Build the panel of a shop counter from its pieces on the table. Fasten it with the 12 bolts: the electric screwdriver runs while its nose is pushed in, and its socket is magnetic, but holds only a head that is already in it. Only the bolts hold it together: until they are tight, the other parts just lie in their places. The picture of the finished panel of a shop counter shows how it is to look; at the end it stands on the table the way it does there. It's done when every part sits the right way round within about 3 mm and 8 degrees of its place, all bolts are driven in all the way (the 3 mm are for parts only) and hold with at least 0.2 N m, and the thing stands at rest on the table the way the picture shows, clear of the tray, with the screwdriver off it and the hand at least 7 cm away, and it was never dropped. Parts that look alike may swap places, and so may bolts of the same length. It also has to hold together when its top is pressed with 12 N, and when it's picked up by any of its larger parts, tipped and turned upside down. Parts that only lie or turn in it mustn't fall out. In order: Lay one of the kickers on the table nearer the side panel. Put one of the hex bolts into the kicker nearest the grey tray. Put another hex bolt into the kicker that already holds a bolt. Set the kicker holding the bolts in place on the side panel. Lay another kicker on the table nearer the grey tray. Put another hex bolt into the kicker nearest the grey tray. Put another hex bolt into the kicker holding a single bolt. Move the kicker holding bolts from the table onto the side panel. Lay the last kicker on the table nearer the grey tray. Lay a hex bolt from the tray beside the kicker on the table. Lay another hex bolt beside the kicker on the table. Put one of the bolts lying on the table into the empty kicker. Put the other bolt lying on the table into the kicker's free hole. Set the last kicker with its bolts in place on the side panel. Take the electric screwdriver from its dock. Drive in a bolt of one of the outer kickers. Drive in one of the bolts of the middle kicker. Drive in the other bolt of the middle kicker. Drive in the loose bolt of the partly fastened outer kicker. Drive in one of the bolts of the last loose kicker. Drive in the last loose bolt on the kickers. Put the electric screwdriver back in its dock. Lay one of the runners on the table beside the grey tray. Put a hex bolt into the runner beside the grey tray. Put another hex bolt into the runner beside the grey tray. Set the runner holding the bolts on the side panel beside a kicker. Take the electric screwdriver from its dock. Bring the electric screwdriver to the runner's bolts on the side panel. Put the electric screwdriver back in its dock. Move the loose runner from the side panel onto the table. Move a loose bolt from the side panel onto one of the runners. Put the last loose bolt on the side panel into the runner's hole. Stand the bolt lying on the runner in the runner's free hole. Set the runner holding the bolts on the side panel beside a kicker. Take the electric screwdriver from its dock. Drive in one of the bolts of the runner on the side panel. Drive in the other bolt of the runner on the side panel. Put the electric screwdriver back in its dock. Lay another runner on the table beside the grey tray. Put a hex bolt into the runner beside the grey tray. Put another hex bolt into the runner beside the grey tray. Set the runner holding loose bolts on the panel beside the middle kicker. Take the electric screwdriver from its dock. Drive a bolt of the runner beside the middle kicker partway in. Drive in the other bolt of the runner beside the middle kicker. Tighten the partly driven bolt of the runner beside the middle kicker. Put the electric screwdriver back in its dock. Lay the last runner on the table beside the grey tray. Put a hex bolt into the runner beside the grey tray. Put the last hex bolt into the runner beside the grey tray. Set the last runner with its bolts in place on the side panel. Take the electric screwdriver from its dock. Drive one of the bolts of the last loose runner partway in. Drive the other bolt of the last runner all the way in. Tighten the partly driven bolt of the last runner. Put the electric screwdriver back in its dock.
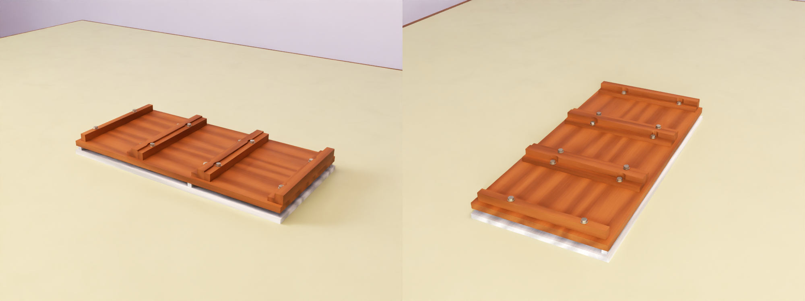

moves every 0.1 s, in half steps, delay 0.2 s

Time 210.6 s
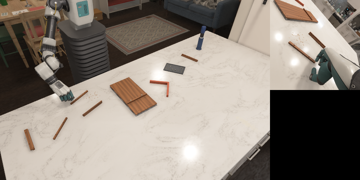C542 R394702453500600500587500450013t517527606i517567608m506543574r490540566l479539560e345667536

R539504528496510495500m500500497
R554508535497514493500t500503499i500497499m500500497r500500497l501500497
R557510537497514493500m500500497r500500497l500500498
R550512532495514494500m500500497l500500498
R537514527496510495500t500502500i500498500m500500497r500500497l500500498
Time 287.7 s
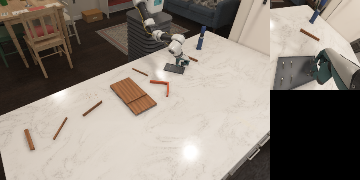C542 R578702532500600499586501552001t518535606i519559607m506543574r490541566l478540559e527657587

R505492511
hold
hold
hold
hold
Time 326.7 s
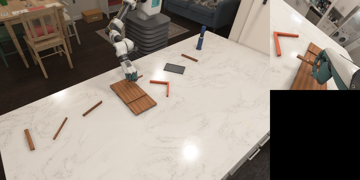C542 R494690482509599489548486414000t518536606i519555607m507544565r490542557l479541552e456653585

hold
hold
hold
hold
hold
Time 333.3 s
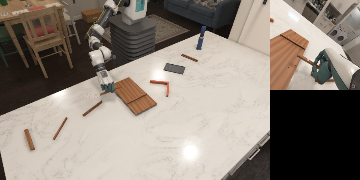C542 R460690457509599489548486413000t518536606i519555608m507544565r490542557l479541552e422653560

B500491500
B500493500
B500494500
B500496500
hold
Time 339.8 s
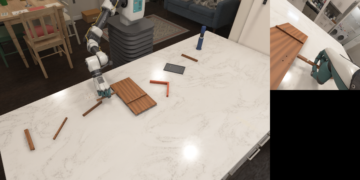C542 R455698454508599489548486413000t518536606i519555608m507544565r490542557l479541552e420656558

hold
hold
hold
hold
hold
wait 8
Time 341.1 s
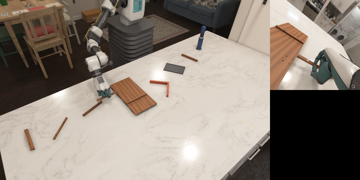C542 R455698454508599489548486413000t518536606i519555608m507544565r490542557l479541552e420656558

hold
hold
hold
hold
hold
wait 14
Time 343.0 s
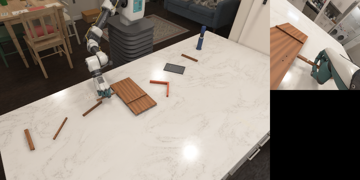C542 R455698454508599489548486413000t518536606i519555608m507544565r490542557l479541552e420656558

hold
hold
hold
hold
hold
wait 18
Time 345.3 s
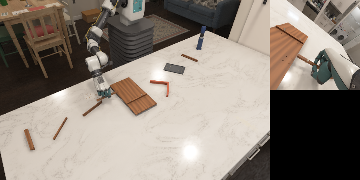C542 R455698454508599489548486413000t518536606i519555608m507544565r490542557l479541552e420656558

hold
hold
hold
hold
hold
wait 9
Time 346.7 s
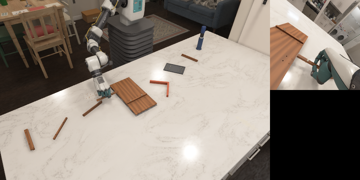C542 R455698454508599489548486413000t518536606i519555608m507544565r490542557l479541552e420656558

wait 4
R502496504
R509496509
R519496518
R536496530501500502500
R553496539501498502500
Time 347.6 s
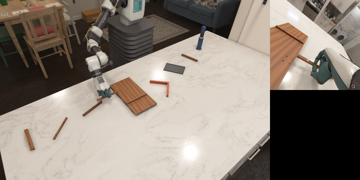C542 R457698455508599489548486413000t518536606i519555608m507544565r490542557l479541552e420656558

R562498544501498502500
R565500545501498502500
R568500546
R568498546503498501500
R566498547
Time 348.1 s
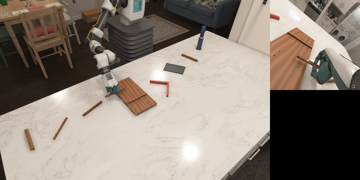C542 R471699465507599490549488414000t518536606i519555608m507544565r490542557l479541552e423663563

R560500545501498502500
R551504538501498502500
R536508530
R521510517
R509512509
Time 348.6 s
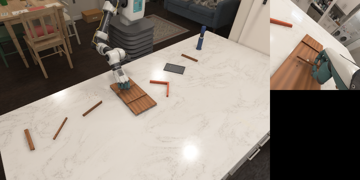C542 R484700474506599491550489414000t518536606i519555608m507544565r490542557l479541552e431671568

R502510504
R499508503
R501504502
hold
R501498502
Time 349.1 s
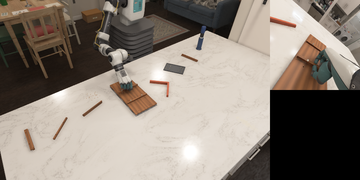C542 R485703475506599491551489414000t518536606i519555608m507544565r490542557l479541552e432673569

R499498503
hold
R497498504
hold
hold
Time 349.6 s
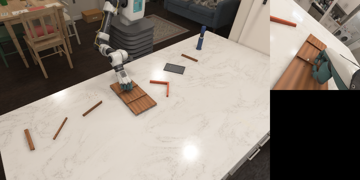C542 R485704475506599491551489414000t518536606i519555608m507544565r490542557l479541552e432673569

R501498502
R502500504
hold
R502498504
Rt500503498
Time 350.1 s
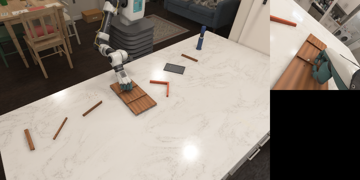C542 R485704475506599491551489414000t518536606i519555608m507544565r490542557l479541552e432673570

hold
hold
hold
hold
hold
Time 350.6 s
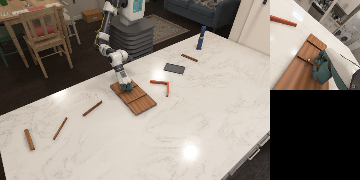C542 R485704475506599491551489414000t518536606i519555608m507544565r490542557l479541552e432673570

hold
hold
hold
hold
hold
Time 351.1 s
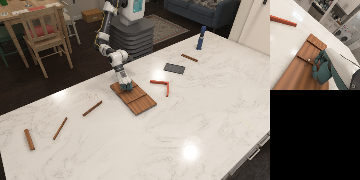C542 R485704475506599491551489414000t518536606i519555608m507544565r490542557l479541552e432673570

hold
hold
hold
hold
hold
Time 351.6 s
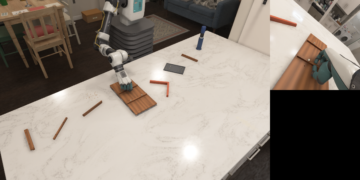C542 R485704475506599491551489414000t518536606i519555608m507544565r490542557l479541552e432673570

hold
hold
hold
hold
hold
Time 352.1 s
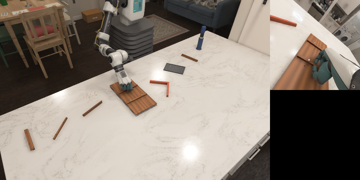C542 R485704475506599491551489414000t518536606i519555608m507544565r490542557l479541552e432673570

hold
hold
hold
hold
Rt500503499
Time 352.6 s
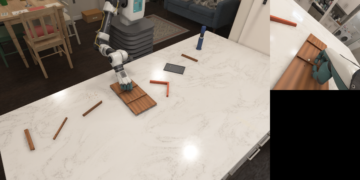C542 R485704475506599491551489414000t518536606i519555608m507544565r490542557l479541552e432673570

Rt500502499i500498498
Rt500501500i500499500
Rt500498500i500501500
Ri500502500
R501498502
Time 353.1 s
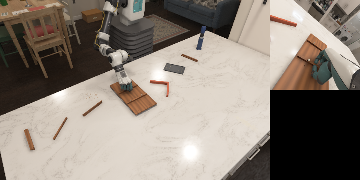C542 R485704475506599491551489414000t518536606i519556608m507544565r490542557l479541552e432673570

hold
R501496502t500498500i500504500
R501492502i499504500m500499505r500500503l500498502
R502490504t500497500i499504500m500499507r500500504l501498503
R501488502m500499507r500499504l500499505
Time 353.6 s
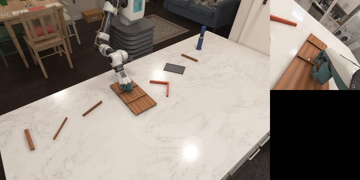C542 R485705475506599491551489414003t517533606i519559607m507544565r490542557l479541552e432673570

R499484503m500500505r500500503
R494474501501500502500l500500503
R484466499502498504500t500496500i500504500r500500502
R464462495504496505500l500500502
R447466491507494506500
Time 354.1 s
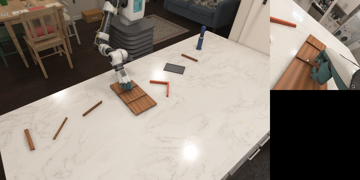C542 R485701475505600492551490414007t517531606i518563607m507543574r490542563l479539558e431671568

R436474490510494507500r500499501
R440486490510494507500
R455494492507494506500r500499501
R471500496506496504500r500499501
Rr500499501
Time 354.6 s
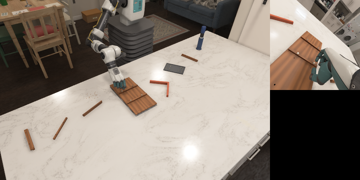C542 R471696473501600498555498417012t517527606i518566608m507543574r490541565l478539559e419661563

R496498502
hold
hold
R501496502
hold
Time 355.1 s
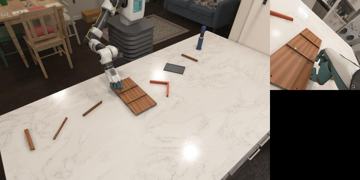C542 R469696472500600500556501417012t518527606i518566608m507543574r490540566l478539560e419660562

hold
hold
hold
hold
hold
